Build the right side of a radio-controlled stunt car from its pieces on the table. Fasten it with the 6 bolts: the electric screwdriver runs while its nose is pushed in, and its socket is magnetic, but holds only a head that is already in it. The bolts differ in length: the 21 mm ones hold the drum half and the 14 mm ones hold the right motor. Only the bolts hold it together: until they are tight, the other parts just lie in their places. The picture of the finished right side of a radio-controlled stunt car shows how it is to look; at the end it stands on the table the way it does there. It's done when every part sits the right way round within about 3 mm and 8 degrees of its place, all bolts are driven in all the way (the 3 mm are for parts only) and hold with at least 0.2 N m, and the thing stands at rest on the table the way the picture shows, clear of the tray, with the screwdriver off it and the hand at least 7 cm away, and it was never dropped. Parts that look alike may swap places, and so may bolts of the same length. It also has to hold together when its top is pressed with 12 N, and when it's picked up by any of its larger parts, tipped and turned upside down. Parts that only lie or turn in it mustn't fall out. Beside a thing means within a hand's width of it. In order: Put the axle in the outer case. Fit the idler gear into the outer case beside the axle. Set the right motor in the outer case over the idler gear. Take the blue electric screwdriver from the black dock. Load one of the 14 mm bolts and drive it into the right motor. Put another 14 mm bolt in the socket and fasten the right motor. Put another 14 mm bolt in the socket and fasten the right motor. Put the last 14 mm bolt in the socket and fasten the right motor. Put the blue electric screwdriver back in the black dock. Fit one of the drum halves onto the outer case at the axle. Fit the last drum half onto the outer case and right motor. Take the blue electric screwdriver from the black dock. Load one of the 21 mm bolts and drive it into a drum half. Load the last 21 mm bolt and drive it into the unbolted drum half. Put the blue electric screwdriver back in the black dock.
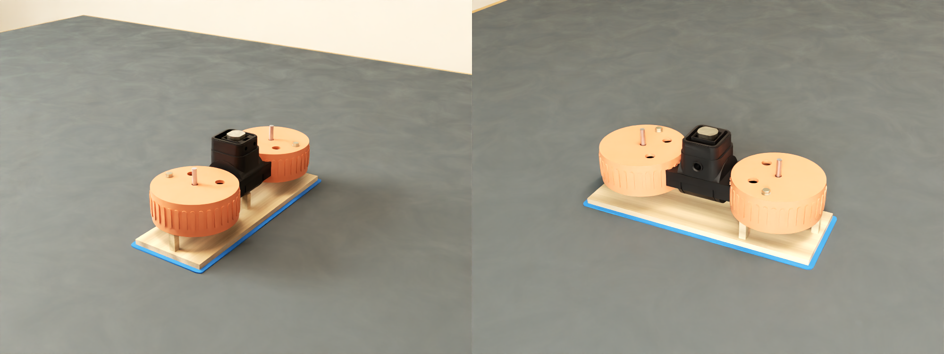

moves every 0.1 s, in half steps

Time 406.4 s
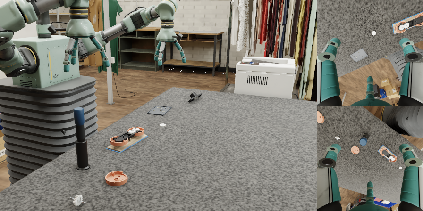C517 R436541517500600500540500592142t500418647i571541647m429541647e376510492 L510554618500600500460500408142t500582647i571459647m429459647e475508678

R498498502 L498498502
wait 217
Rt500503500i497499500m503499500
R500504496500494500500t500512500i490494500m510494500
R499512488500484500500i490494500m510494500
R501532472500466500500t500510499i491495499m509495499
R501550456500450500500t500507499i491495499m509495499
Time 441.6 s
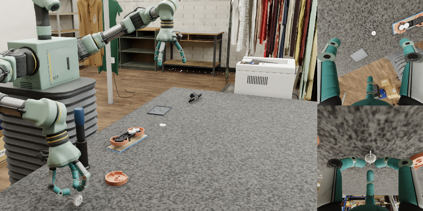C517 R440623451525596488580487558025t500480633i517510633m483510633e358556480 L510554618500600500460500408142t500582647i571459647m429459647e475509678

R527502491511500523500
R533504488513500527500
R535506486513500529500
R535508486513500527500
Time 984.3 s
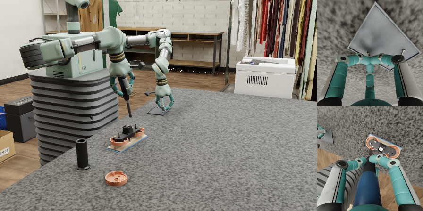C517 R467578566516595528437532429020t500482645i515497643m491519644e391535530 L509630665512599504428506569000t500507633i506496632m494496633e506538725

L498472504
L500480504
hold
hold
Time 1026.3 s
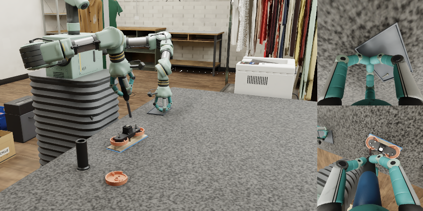C517 R467579566516595528437532429020t500482645i515497643m491519644e391536530 L506632662500600500408500539000t500507633i506496632m494496632e506542725

Rt499524486
Rt499524486 L498502502
Rt499524486 L498498502
Rt499524486
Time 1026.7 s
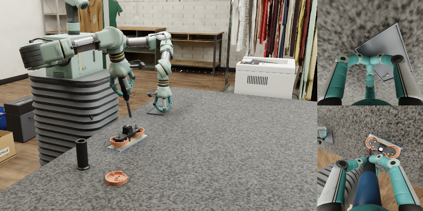C517 R467579566516595528437532429020t500482645i515497643m491519644e391536530 L506632662500600500408500539000t500507633i506496632m494496632e506542725

Rt499524486
Rt499524486
Rt499524486
Rt499524486
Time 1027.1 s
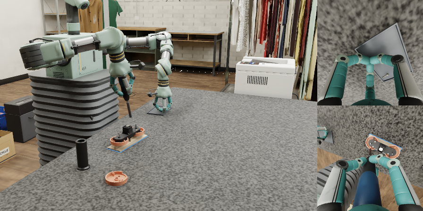C517 R467579566516595528437532429020t500482645i515497643m491519644e391536530 L506632662500600500408500539000t500507633i506496632m494496632e506542725

Rt499524486
Rt499524486
Rt499524486 L496498502
Rt499524486 L493498505
Rt499524486 L489498505
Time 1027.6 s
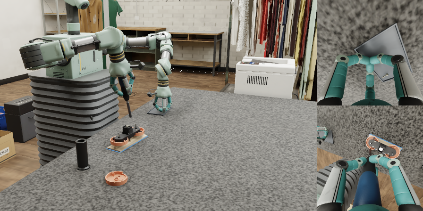C517 R467579566516595528437532429020t500482645i515497643m491519644e391536530 L506632662500600500408500539000t500507633i506496632m494496632e506542725

Rt499524486 L485498506
Rt499524486 L483498506
Rt499524486 L481498506
Rt499524486 L481498506
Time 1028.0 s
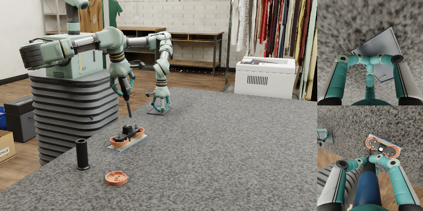C517 R467579566516595528437532429020t500482645i515497643m491519644e391536530 L504632663500600500408500539000t500507633i506496632m494496632e506542726

Rt499524486 L481498506
Rt499524486 L481498508
Rt499524486 L481498508
Rt499524486 L483498506
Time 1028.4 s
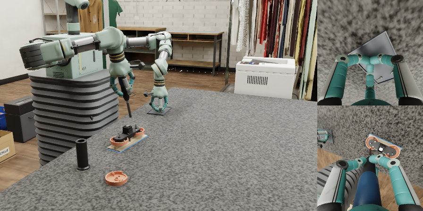C517 R467579566516595528437532429020t500482645i515497643m491519644e391536530 L501632664500600500408500539000t500507633i506496632m494496632e506542727

Rt499524486 L486496504
Rt499524486 L492494503
Rt499524486 L496490502
Rt499524486 L498484502
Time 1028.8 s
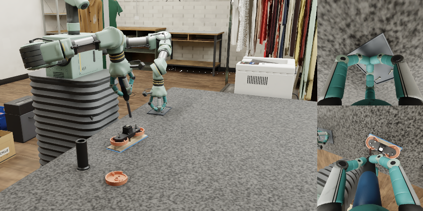C517 R467579566516595528437532429020t500482645i515497643m491519644e391536530 L500632664500600501408500539000t500507633i506496632m494496632e506542727

Rt499524486 L498474502t500498498i497502498m503502498
Rt499524486 L500466502t500502499i502500499m499499499
Rt499524486 L500466502t500507500i505497501m495497500
Rt499524486 L498470502t500507500i506497501m494497500
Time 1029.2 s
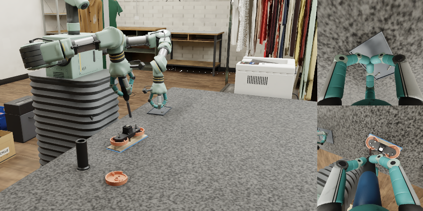C517 R467579566516595528437532429020t500482645i515497643m491519644e391536530 L500627664500600500408500539005t500511633i509495632m491495632e505539727

Rt499524486 L498480502
Rt499524486
Rt499524486
Rt499524486
Rt499524486
